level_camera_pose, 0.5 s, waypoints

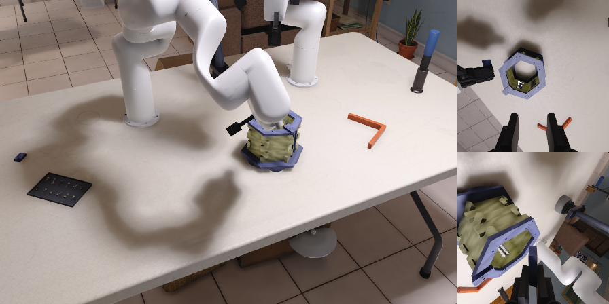R 93 595 940, 2 57 82, -54 -69 49, 8. L 122 432 1059, 1 100 0, 9 0 100, 32. Camera 1572, 0 62 79, 100 0 0
R523649485502557582446431549008 L530608515501600500509500600032

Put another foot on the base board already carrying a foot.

R534634502504520598481404520000
